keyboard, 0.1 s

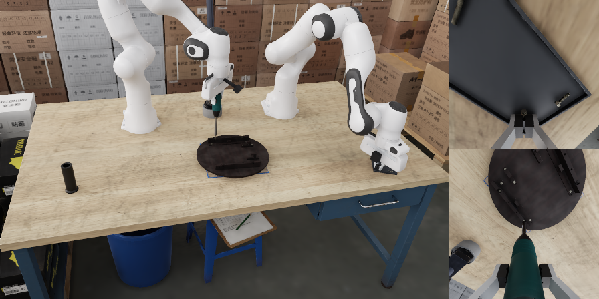R -4 724 1461, 0 100 0, -45 0 -89, 36. L 685 945 1327, 0 100 0, 55 0 -84, 2. Camera 961, 2 56 83, 100 -4 0

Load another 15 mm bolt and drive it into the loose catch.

R> d1 r1 w1 x10 L> x2
